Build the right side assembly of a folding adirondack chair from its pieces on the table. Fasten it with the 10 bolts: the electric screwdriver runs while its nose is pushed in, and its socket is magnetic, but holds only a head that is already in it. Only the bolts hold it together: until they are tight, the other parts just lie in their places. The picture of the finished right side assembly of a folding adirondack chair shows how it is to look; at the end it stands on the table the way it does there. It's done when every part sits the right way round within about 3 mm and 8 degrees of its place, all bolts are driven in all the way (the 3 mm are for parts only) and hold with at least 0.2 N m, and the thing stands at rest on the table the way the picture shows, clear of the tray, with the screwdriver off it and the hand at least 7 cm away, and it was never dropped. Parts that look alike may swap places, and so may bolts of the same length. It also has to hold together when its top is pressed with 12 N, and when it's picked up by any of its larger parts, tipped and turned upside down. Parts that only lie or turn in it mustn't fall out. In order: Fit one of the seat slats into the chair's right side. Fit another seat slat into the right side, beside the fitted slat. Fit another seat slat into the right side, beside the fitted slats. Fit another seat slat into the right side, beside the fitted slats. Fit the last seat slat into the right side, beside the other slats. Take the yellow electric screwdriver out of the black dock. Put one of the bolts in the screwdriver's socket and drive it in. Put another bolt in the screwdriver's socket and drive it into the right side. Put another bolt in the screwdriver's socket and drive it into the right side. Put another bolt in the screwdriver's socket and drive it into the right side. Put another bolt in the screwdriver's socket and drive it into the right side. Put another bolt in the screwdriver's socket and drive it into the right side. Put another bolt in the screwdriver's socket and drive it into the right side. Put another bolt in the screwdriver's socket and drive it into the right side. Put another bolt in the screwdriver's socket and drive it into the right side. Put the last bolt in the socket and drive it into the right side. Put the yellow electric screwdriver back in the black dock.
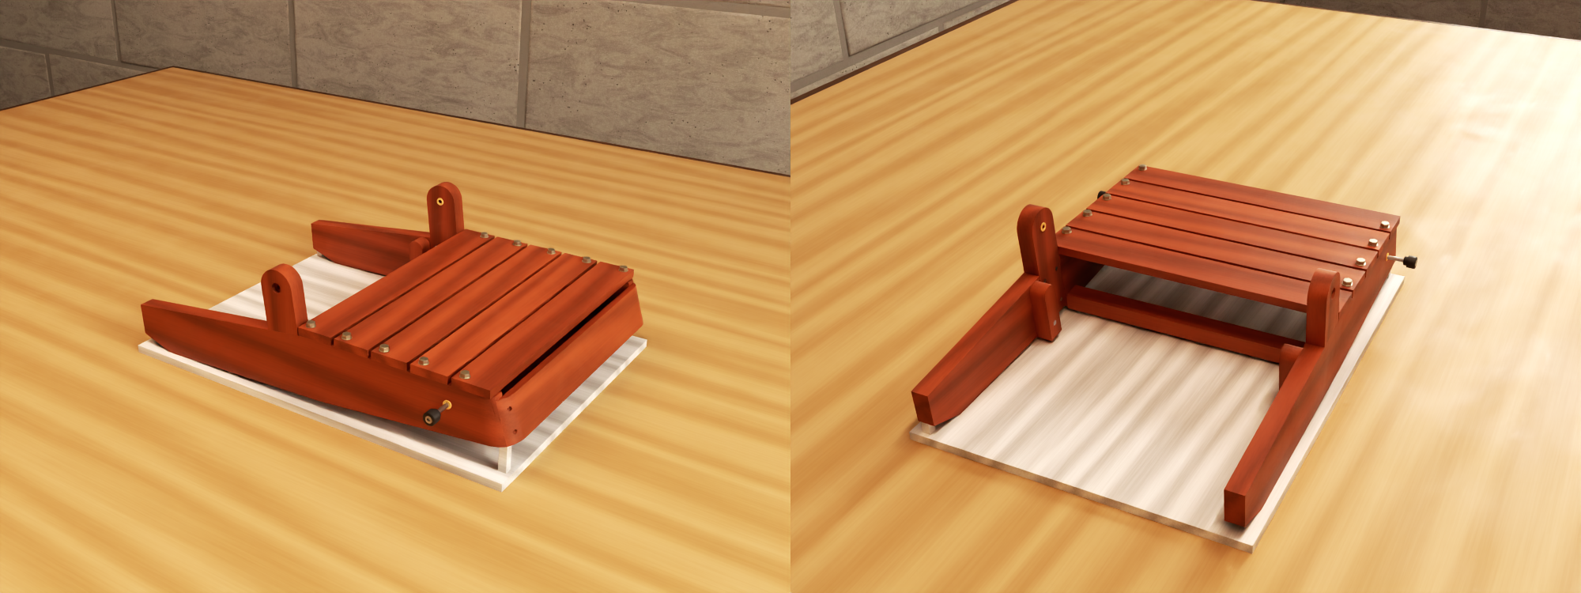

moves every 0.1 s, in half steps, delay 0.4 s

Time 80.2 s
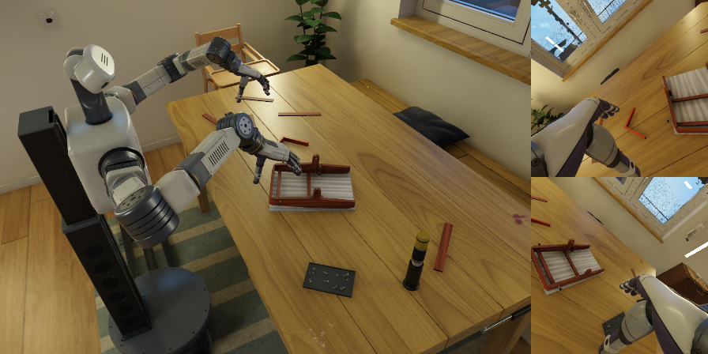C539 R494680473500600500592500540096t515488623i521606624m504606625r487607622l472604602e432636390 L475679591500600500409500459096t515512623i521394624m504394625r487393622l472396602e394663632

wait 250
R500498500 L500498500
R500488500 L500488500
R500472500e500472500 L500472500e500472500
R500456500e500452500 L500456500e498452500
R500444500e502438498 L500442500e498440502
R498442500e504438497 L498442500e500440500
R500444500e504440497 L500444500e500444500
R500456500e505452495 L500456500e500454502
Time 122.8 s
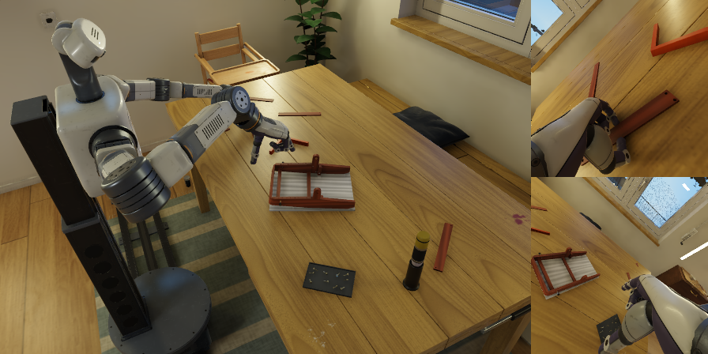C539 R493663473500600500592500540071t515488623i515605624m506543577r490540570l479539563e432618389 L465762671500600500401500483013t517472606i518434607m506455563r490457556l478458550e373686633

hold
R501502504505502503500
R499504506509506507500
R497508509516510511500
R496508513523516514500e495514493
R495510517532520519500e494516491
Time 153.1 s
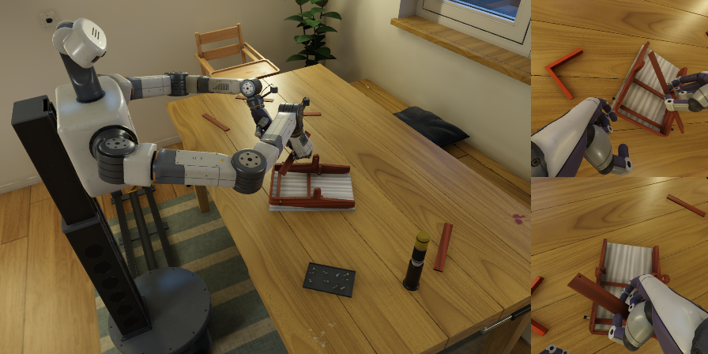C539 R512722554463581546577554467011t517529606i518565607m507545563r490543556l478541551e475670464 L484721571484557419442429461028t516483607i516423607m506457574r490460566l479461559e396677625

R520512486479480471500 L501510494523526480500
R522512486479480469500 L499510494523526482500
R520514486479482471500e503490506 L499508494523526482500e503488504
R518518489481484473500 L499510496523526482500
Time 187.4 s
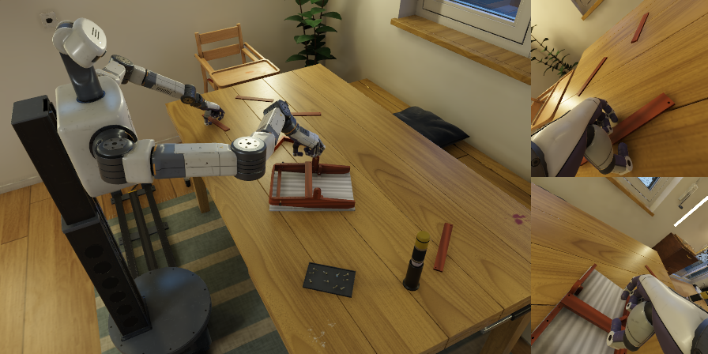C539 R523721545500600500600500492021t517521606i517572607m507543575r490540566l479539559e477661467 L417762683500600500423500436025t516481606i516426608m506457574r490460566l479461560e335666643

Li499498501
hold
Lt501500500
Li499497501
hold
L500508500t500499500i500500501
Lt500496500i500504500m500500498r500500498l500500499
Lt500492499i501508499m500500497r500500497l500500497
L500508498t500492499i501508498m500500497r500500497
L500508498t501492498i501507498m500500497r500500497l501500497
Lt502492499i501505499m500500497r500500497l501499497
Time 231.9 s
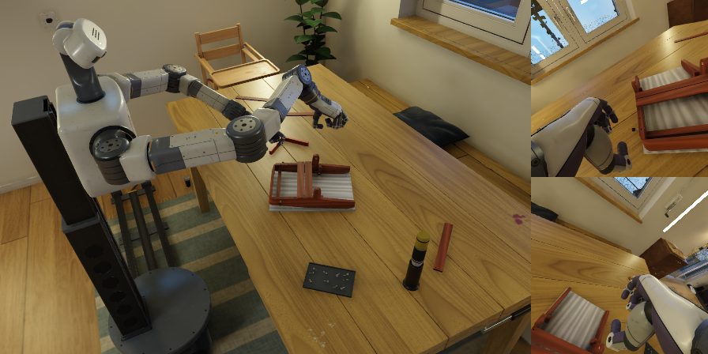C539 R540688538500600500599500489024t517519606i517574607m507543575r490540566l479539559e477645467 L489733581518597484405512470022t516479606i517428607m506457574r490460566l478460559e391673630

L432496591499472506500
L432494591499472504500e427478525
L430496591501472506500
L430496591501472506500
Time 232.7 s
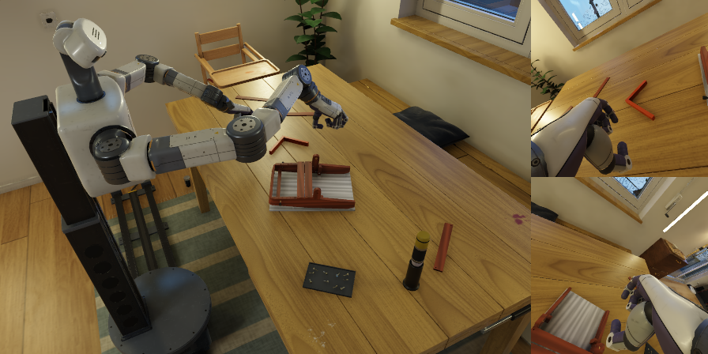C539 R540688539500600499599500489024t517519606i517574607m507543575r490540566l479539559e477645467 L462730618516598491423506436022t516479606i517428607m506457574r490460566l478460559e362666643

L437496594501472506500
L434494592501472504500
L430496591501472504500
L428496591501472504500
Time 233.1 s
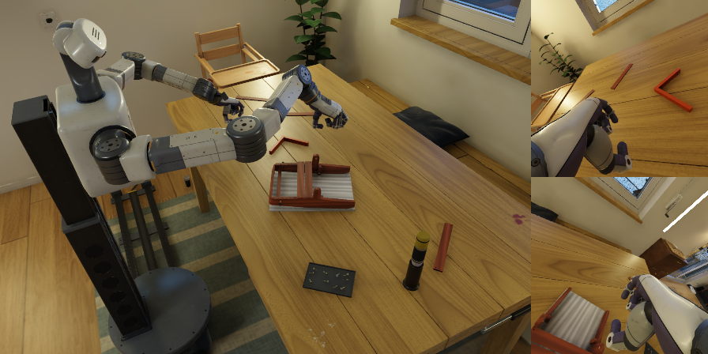C539 R540688538500600500599500489024t517519606i517574607m507543575r490540566l479539559e477645467 L449729636514599493436504423022t516479606i517428607m506457574r490460566l478460559e348663645

L431496593499474506500
L433494593499474506500
L433492593501472506500
L430494591501472506500
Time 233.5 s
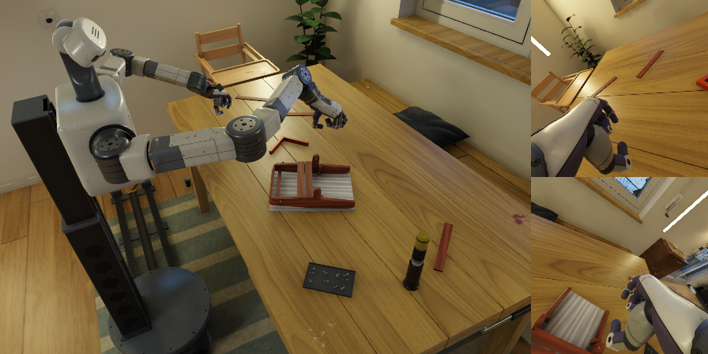C539 R540688538500600500599500489024t517519606i517574607m507543575r490540566l479539559e477645467 L435729654512599496452502412022t516479606i517428607m506457574r490460566l478460559e337659645

L430494591501472504500
L429494593501472504500
L430494591501472506500
L432494589501472506500
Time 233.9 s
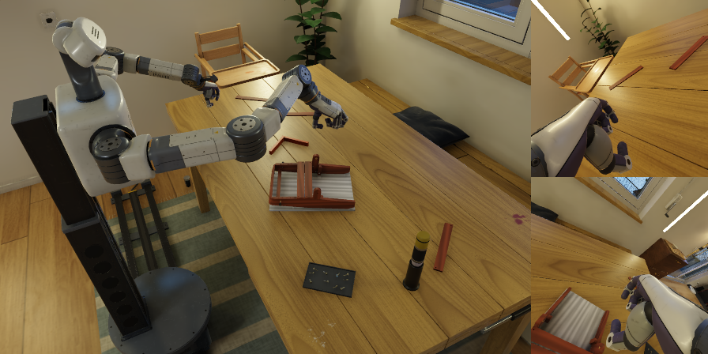C539 R540688538500600499599500489024t517519606i517574607m507543575r490540566l479539559e477645467 L421727673509600497469500405022t516479606i517428607m506457574r490460566l478460559e329656644

L436494590501474504500
L436496592501474504500
L435496594501472506500
L436494592501472506500
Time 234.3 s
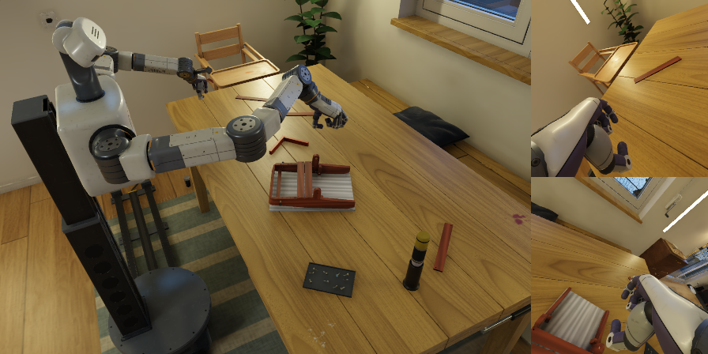C539 R540688538500600500599500489024t517519606i517574607m507543575r490540566l479539559e477645467 L407726691506600499488500401022t516479606i517428607m506457574r490460566l478460559e324654643

L443494583501474504500
L451496569501478504500
L464498549501486504500
L475498531500490502500
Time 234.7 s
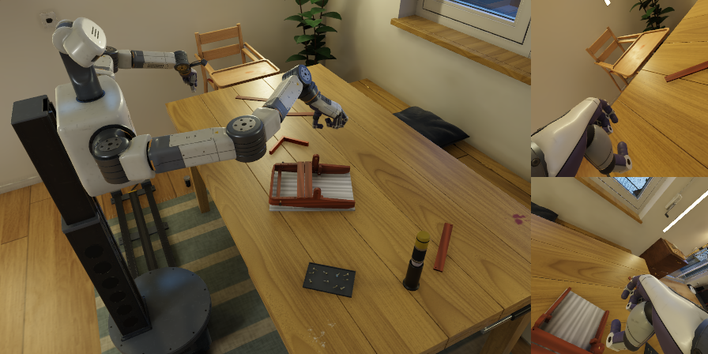C539 R540688538500600499599500489024t517519606i517574607m507543575r490540566l479539559e477645467 L394725709503600500507499400022t516479606i517428607m506457574r490460566l478460559e325655643

L488498514
L495498505
hold
hold
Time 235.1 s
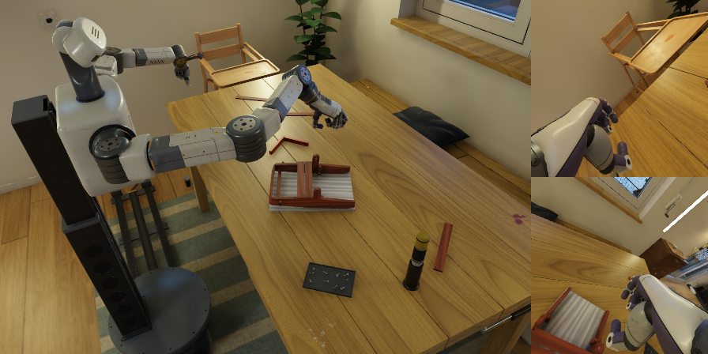C539 R540688539500600499599500489024t517519606i517574607m507543575r490540566l479539559e477645467 L383725723500600499522499402022t516479606i517428607m506457574r490460566l478460559e329656644

hold
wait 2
B500503496
B500512485
B500524470
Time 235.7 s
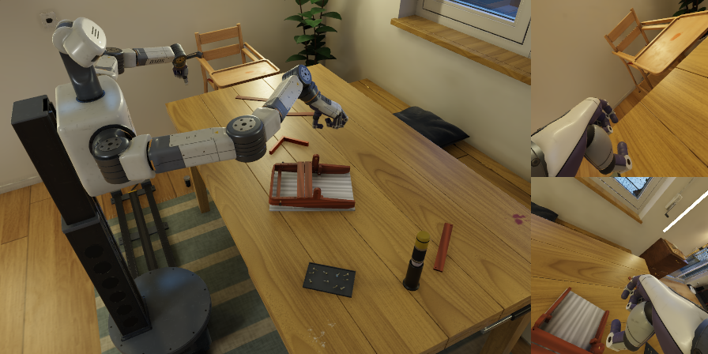C539 R540688539500600499599500489024t517519606i517574607m507543575r490540566l479539559e477645467 L382724725500600500524500403022t516479606i517428607m506457574r490460566l478460559e330657644

B499536456
B498545444
L499504504 B496553434
B493558428
B490561425
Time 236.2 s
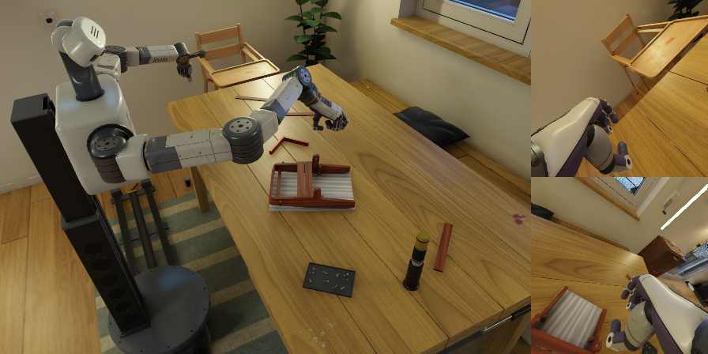C539 R540688534500600500599500485024t517519606i517574607m507543575r490540566l479539559e474645466 L389724728500600500520500402022t516479606i517428607m506457574r490460566l478460559e334657649

B487560425
B484555428
L500500500502500500500 B483549434
B483541444
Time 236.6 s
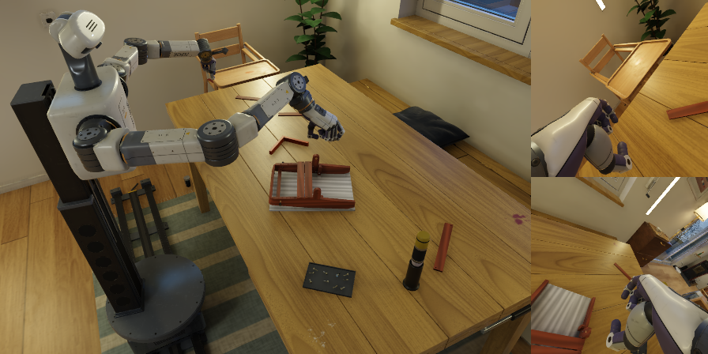C539 R533688520500600500595500467024t517519606i517574607m507543575r490540566l479539559e456645464 L421724737500600499501499400022t516479606i517428607m506457574r490460566l478460559e351657669

B485531457
B490520472
B496509487
hold
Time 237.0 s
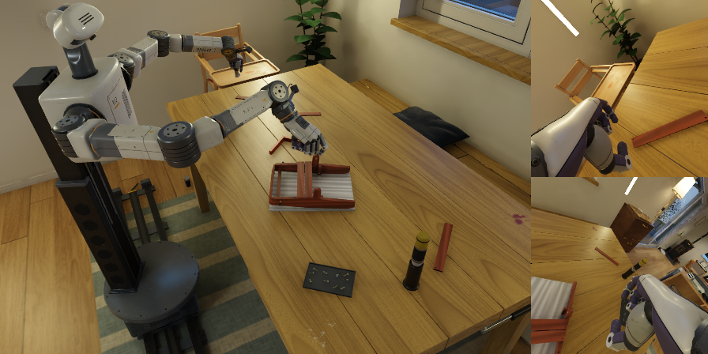C539 R518688503500600499586499448024t517519606i517574607m507543575r490540566l479539559e430645464 L453725739500600500481500402022t516479606i517428607m506457574r490460566l478460559e372657687

hold
hold
hold
hold
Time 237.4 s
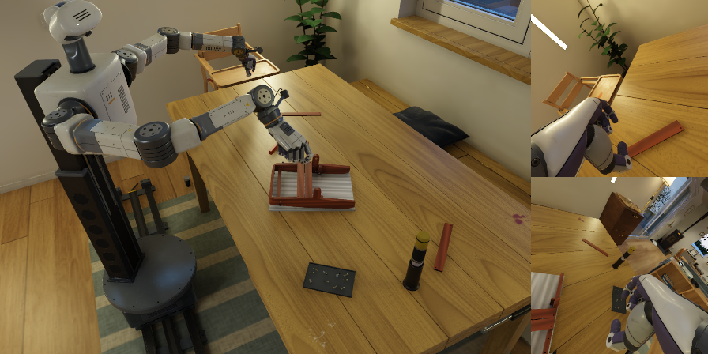C539 R508688496500600499581499441024t517519606i517574607m507543575r490540566l479539559e418645465 L466725737500600500472500404022t516479606i517428607m506457574r490460566l478460559e380657693

hold
hold
hold
hold
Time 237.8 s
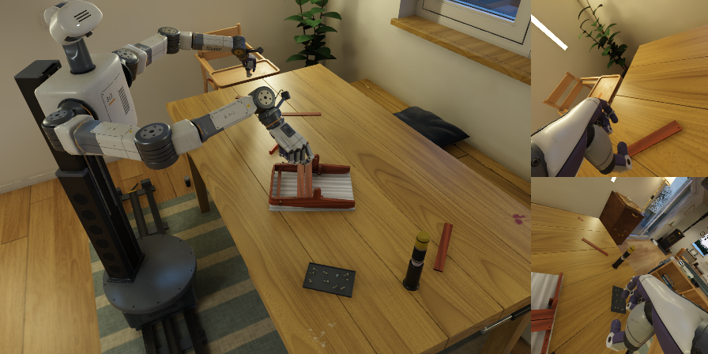C539 R509688495500600499581500441024t517519606i517574607m507543575r490540566l479539559e418645465 L466724737500600500472500404022t516479606i517428607m506457574r490460566l478460559e380657692

hold
hold
hold
hold
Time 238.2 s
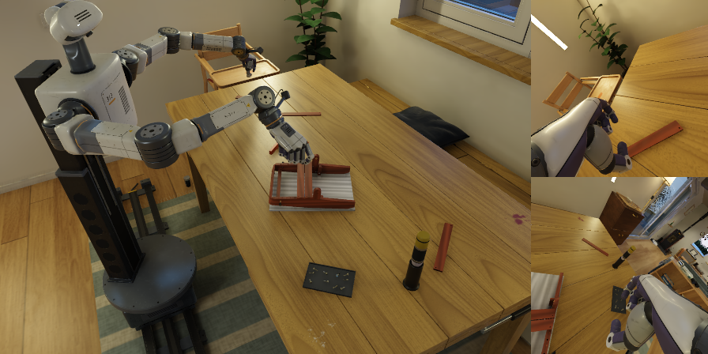C539 R509688495500600499581500441024t517519606i517574607m507543575r490540566l479539559e418645465 L466724737500600500472500404022t516479606i517428607m506457574r490460566l478460559e380657692

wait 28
L500502500t500501500i499498500
L498512500500502500500
L498526500500506500500
L498544500500510500500
L498554502500510500500
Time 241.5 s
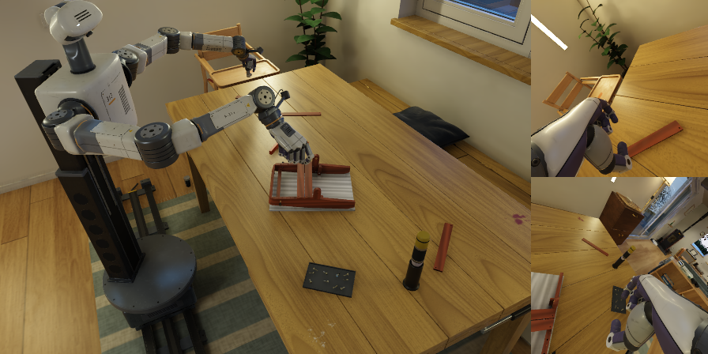C539 R509688495500600499581500441024t517519606i517574607m507543575r490540566l479539559e418645465 L466724737500600500472500404022t516479606i517428607m506457574r490460566l478460559e380657692

L499550504500508500500
L499536504500506500500
hold
L498504500
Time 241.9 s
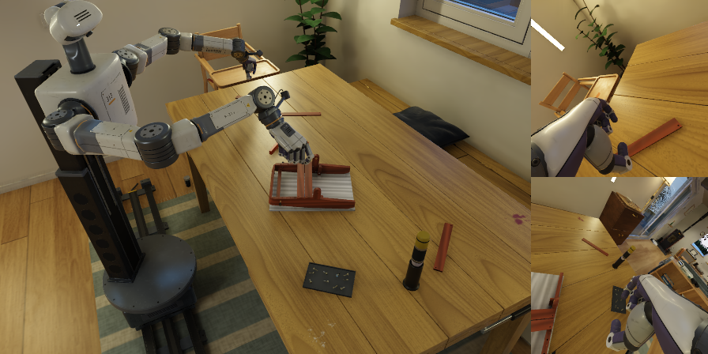C539 R509688495500600499581500441024t517519606i517574607m507543575r490540566l479539559e418645465 L466729737500600500468500405024t516480606i516426607m506457574r490460566l478460559e380658692

hold
hold
hold
hold
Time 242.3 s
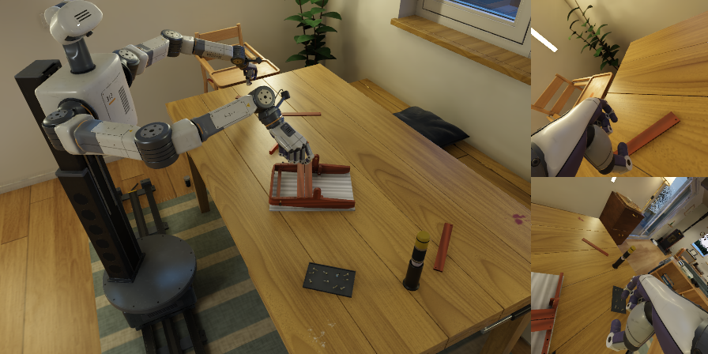C539 R509688495500600499581500441024t517519606i517574607m507543575r490540566l479539559e418645465 L465737738500600500464500407024t516480606i516426607m506457574r490460566l478460559e381660692

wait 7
L500504500
L502514500
L502528500500498500500
L500550500500496500500
L498566502500494500500
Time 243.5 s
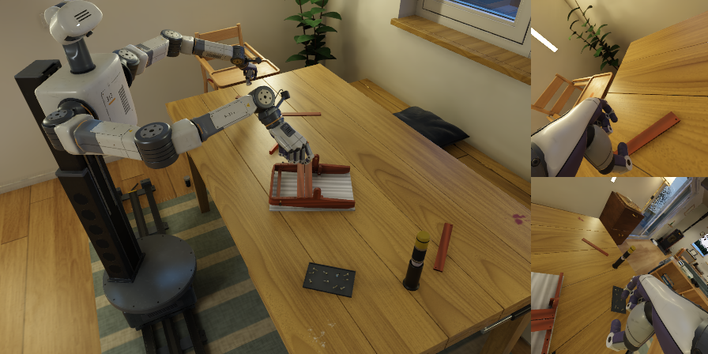C539 R509688495500600499581500441024t517519606i517574607m507543575r490540566l479539559e418645465 L465737737500600500464500407024t516480606i516426607m506457574r490460566l478460559e381660692

L500574500500496500500
L500570500500496500500
L500558500
L500542500
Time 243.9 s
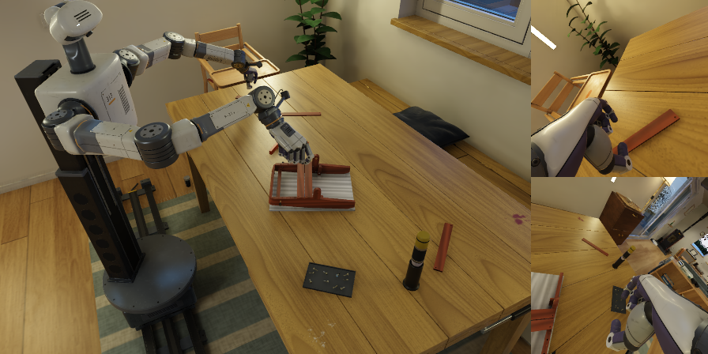C539 R509688495500600499581500441024t517519606i517574607m507543575r490540566l479539559e418645465 L465744737500600500466500406024t516480606i516426607m506457574r490460566l478460559e383662691

L500528500
L500522500
L500516502
L502514500
